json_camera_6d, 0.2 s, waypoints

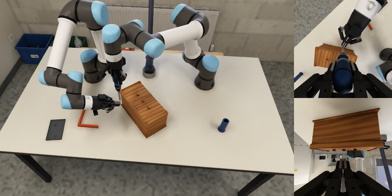R -178 32 1239, 84 4 55, -35 -73 59, 2. L -152 -93 1101, -1 63 77, -74 -53 42, 34. Camera 1197, 0 -63 -78
{"right": {"position": [-0.178, 0.032, 1.239], "rotation": [-0.423, 0.686, 0.591, -0.349, -0.726, 0.593], "gripper": 0.002}, "left": {"position": [-0.152, -0.093, 1.101], "rotation": [-0.673, 0.566, -0.476, -0.740, -0.528, 0.418], "gripper": 0.034}}

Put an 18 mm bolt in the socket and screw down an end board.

{"right": {"position": [-0.177, 0.032, 1.239], "rotation": [-0.423, 0.687, 0.591, -0.349, -0.726, 0.593], "gripper": 0.000}, "left": {"position": [-0.152, -0.089, 1.104], "rotation": [-0.711, 0.538, -0.453, -0.703, -0.557, 0.441], "gripper": 0.024}}
